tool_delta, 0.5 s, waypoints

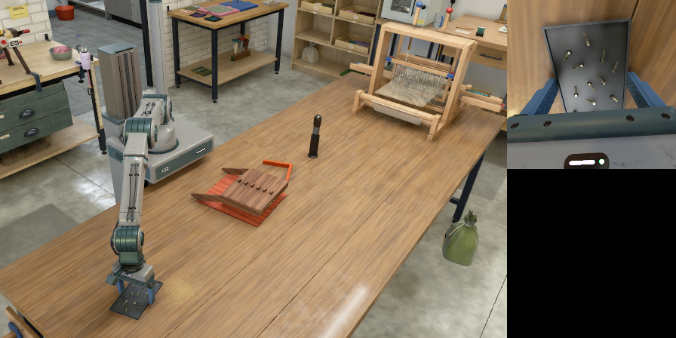R -307 1091 932, 0 100 0, -94 0 34, 96. Base. Camera 1863, 2 55 83, 100 -4 0

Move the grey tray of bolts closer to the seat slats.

R500499494500500500490 B500500500
